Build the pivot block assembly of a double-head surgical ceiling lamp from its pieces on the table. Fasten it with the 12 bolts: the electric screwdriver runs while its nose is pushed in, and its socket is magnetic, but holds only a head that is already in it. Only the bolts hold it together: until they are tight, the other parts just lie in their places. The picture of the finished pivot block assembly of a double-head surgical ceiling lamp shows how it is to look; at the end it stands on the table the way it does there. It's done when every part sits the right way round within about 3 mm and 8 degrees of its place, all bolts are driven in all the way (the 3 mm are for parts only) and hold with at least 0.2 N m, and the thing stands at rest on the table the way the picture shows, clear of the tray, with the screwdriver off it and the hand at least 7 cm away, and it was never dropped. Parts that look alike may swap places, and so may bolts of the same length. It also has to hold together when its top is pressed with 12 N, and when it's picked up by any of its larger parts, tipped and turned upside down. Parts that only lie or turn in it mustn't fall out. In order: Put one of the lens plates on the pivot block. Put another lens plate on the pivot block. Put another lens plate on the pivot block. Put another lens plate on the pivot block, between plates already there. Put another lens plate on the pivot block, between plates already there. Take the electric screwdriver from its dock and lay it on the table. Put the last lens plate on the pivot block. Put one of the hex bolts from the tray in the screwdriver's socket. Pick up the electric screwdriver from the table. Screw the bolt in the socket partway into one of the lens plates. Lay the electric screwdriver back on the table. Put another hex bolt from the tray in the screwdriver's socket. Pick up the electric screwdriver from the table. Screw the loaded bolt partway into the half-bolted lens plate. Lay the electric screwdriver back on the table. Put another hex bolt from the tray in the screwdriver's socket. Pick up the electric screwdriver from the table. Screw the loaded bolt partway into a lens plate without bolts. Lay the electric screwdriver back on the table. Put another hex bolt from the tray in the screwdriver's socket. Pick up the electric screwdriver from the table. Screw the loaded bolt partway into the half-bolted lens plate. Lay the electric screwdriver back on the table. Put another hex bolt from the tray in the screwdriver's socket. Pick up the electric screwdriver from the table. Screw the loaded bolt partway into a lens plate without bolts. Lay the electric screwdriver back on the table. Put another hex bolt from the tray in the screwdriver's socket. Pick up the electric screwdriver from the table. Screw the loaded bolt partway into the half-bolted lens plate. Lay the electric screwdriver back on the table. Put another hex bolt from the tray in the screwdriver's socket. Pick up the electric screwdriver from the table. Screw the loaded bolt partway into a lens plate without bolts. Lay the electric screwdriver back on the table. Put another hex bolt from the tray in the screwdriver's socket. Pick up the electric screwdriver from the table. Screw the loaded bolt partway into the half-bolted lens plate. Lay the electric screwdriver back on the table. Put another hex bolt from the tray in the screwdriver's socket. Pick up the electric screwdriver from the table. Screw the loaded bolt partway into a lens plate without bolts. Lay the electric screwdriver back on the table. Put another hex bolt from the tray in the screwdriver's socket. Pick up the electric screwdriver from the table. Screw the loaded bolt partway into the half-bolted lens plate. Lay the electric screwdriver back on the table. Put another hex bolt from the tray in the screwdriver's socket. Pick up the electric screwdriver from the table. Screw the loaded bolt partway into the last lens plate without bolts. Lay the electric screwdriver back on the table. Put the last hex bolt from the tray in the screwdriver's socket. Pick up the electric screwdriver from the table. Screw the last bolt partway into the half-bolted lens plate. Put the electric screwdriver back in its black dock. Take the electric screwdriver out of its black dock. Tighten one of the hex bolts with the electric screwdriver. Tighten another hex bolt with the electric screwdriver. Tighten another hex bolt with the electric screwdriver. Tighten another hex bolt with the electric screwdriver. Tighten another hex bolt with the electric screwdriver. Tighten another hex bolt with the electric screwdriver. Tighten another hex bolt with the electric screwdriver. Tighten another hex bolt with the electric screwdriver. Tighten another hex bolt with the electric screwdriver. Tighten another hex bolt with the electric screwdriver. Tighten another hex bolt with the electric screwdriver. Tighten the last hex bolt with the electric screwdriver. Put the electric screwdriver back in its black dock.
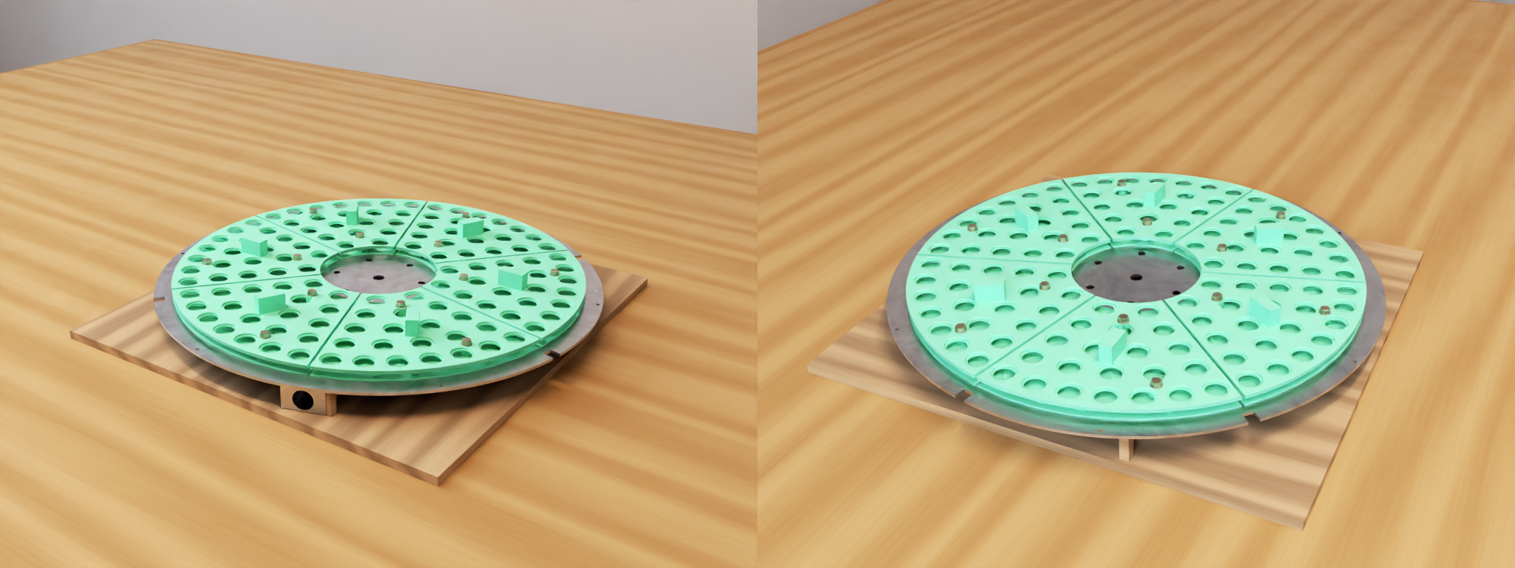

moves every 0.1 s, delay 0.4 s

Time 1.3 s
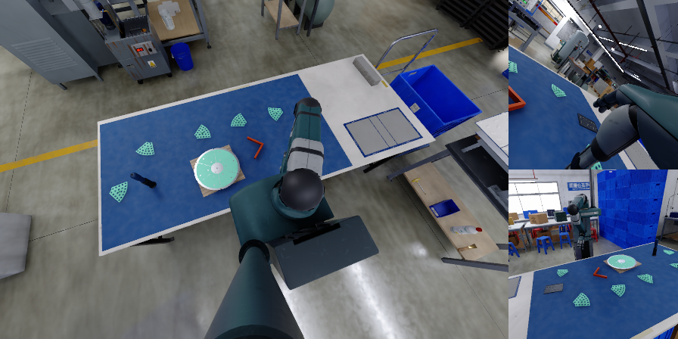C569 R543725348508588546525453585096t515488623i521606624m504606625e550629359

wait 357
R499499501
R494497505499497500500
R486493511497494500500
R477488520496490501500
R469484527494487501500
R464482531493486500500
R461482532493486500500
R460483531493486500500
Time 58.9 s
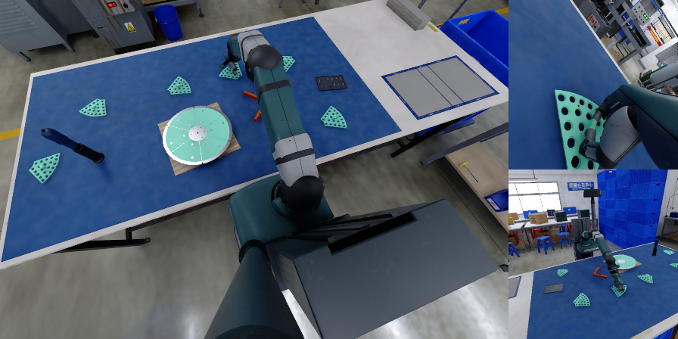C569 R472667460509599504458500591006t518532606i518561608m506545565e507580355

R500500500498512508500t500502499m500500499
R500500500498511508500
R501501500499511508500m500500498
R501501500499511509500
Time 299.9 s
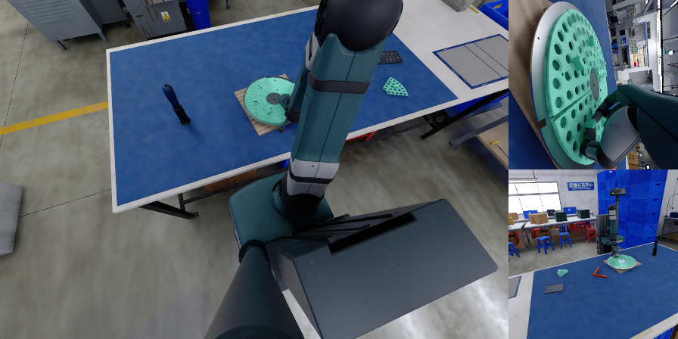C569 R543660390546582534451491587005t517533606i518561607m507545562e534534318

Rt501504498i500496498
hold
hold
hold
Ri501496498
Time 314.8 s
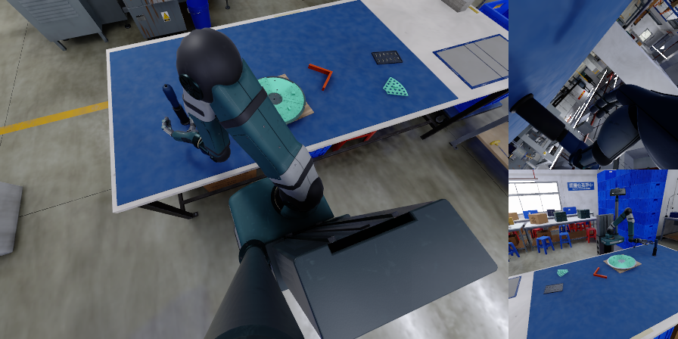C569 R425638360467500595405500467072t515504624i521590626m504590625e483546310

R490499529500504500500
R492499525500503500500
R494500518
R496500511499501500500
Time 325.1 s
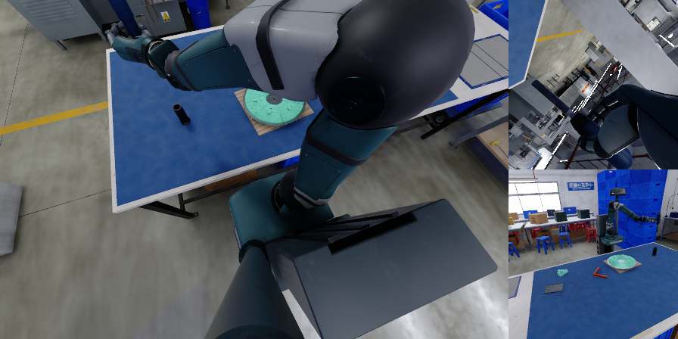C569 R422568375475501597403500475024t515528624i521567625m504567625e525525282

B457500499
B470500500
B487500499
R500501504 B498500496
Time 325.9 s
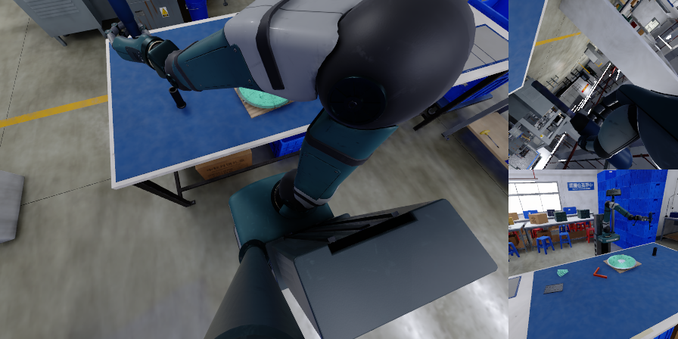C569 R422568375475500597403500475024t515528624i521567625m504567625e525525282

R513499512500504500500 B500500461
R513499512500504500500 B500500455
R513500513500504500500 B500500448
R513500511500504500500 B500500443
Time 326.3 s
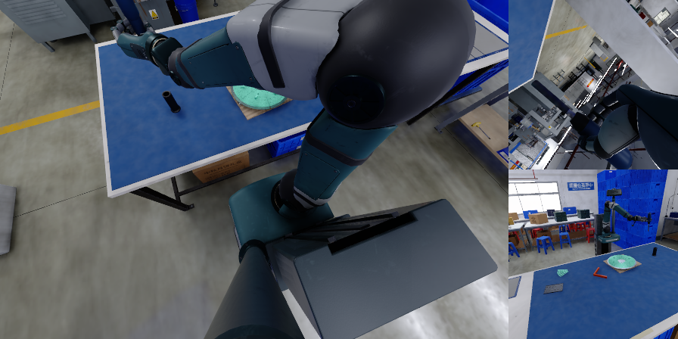C569 R425568378478501597403500478024t515528624i521567625m504567625e525525282

R512499510500503500500 B500500438
R511499509500503500500 B500500433
R511499510500503500500 B500500427
R511500509500503500500 B500500424
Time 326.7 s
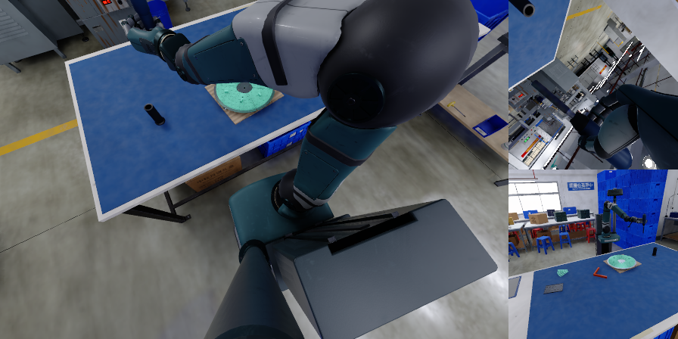C569 R431568383483501599401500483024t515528624i521567625m504567625e526525282

R509499507 B500500421
R508499506500502500500 B500500418
R507499506500502500500 B500500416
R506499504 B500500414
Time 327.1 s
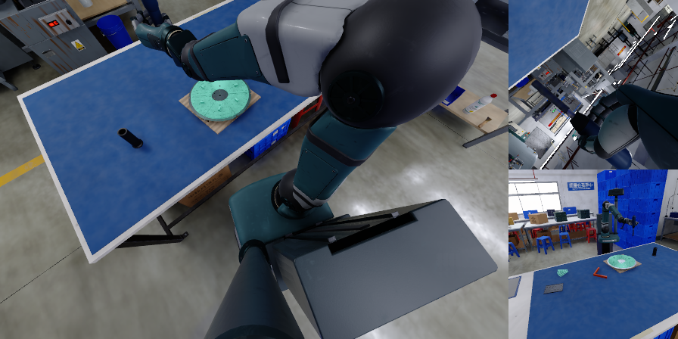C569 R435568387487501599401500487024t515528624i521567625m504567625e526525282

R505499503500501500500 B500500413
R504499503500501500500t502522493 B500500413
B500500412
R502500501 B500500412
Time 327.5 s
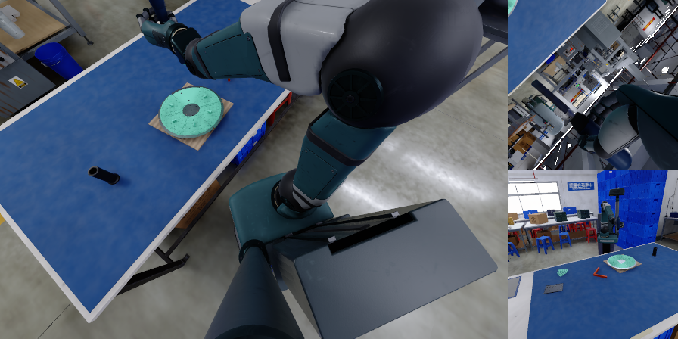C569 R438568390490501599401500490024t515528624i521567625m504567625e526525282

R501500500 B500500414
R499499498 B500500417
R497499497 B500500419
R497499497500499500500 B500500422
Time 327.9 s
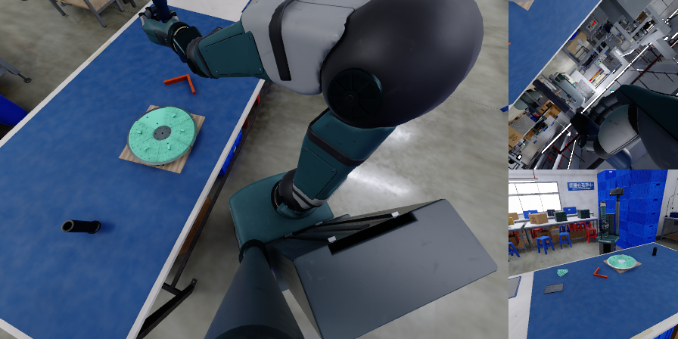C569 R439568390491501600400500491024t516528624i521567625m504566625e526525282

R495499496 B500500426
R494499494500498500500t500523493 B500500429
R493499493 B500500434
R492499493500498500500 B500500440
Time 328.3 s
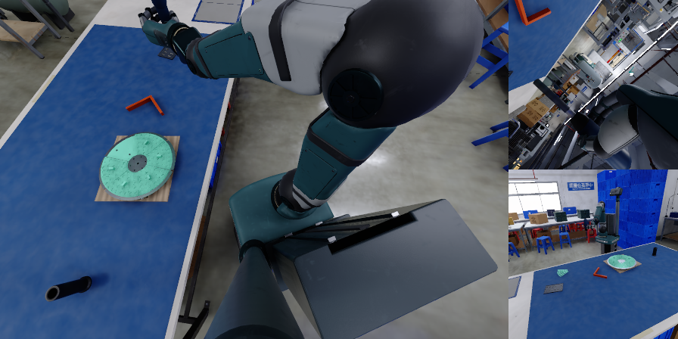C569 R439568390490501599401500490024t516527624i521567625m504566625e526525282

R490499492500497500500 B500500446
R490500491500497500500 B500500452
R490500490500497500500t500522493i500486496 B500500457
R489499489500497500500 B500500464
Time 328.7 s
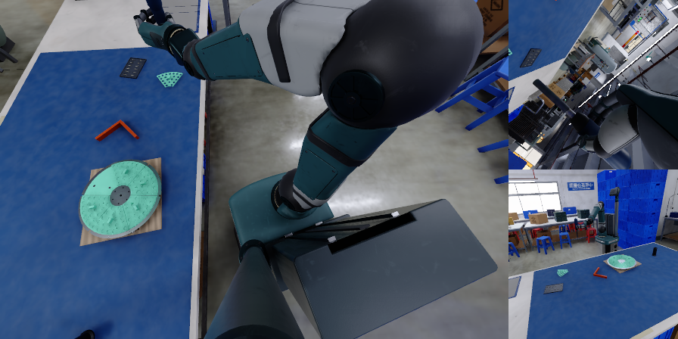C569 R436568388487501599401500487024t516527624i521566625m504566625e526525282

R488499489500497500500m500492497 B500500471
R488499488501496500500t500521493i499487496 B500500478
R488500488501496500500 B500500485
R488500487500496500500 B500500492
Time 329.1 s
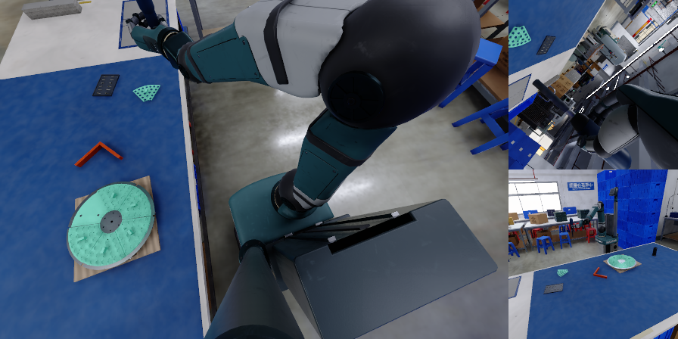C569 R432568384484501599401500484024t516527624i521566625m505566625e526525282

R487499487500496500500 B502500498
R489499489500497500500t500522493i499486496 B507500500
R493499493500498500500 B515500499
R496500497 B523500498
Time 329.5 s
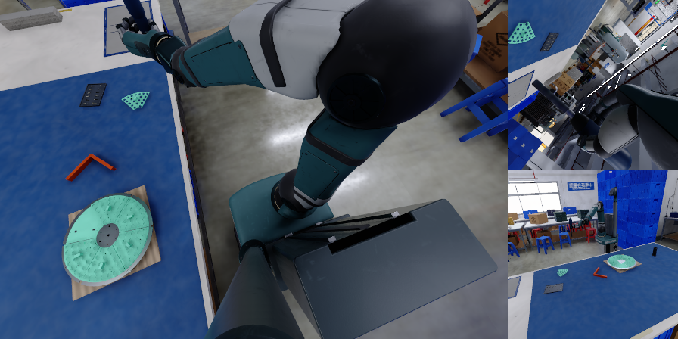C569 R426568379479500598402500479024t516527624i521566625m504566625e526525282

R499500500 B530500498
B537500497
R501499501 B544500496
R501500502t500521493 B551500495
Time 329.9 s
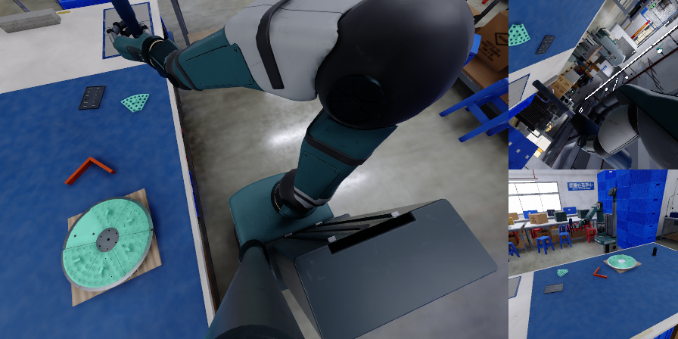C569 R422568376475500597403500475024t516528624i521567625m504566625e526525281

R501500502 B556500495
R501500502 B561500495
B565500494
R501499502 B569499493
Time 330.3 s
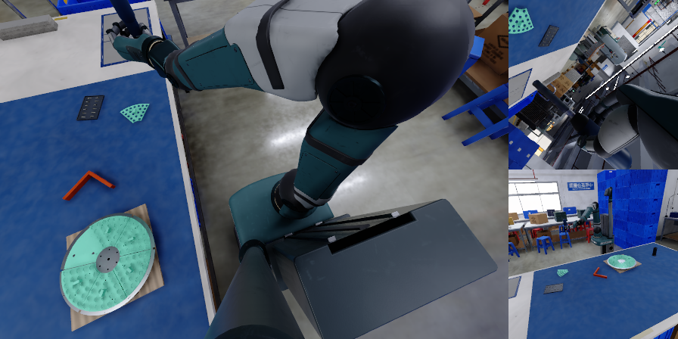C569 R422568375475500597403500475024t516528624i521567625m504566625e526525280

B572499493
R501500502 B573500495
R500500499 B574500495
B574499493
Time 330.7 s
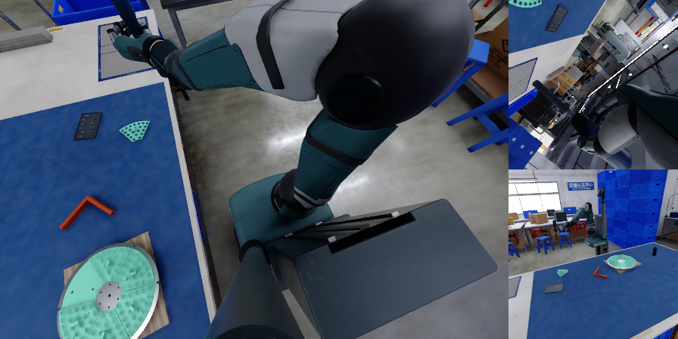C569 R423568376475500597403500475024t516528624i521567625m504566625e526525279

R501499501500500500500 B574499493
B573500495
R500499499 B571500495
B567500493
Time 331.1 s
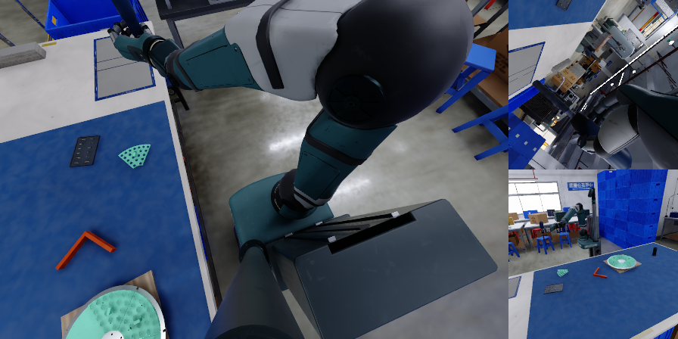C569 R423568376475500597403500475024t516527624i521567625m504566625e525525282

R501499500t499521493 B563499493
B559500495
R500499499 B554500497
R499500498 B548500496
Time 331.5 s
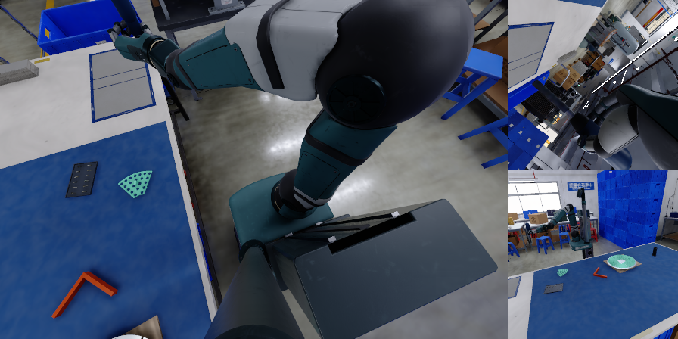C569 R423568376476500597403500476024t516527624i521567625m504566625e527525279

Ri500487496 B541500495
Rt501521493 B534500497
R500498498 B527500498
R499498498500500501500 B520500498
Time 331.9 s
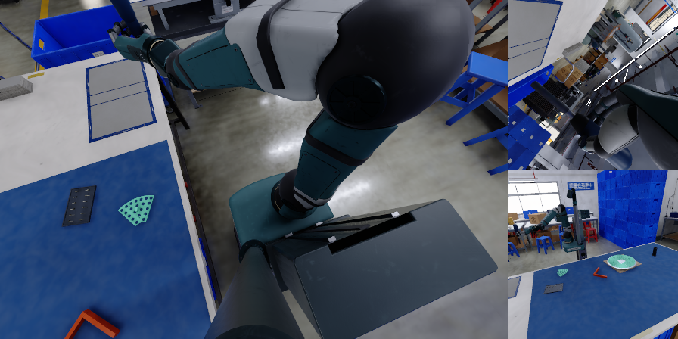C569 R423568376475500597403500475024t515527624i521566625m504566625e526525280

R500499498 B513500499
R500499497500500500500
R499499496500499500500 B501500504
R496498494500499500500 B500500510
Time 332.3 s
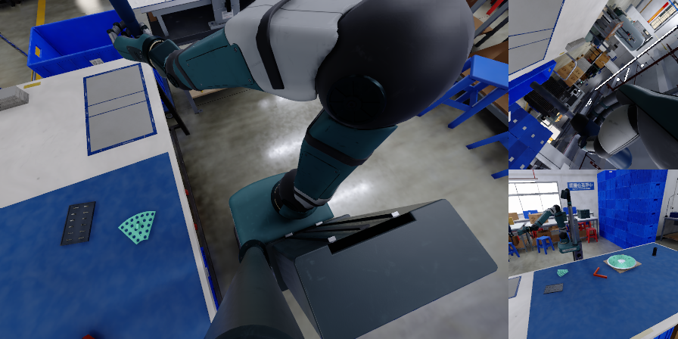C569 R423568376475500597403500475024t515527624i522566625m504566625e526525281

R492499492500498500500 B501500518
R489500489500497500500 B501500525
R489500487500496500500 B502500532
R490499486500497500500 B503500538
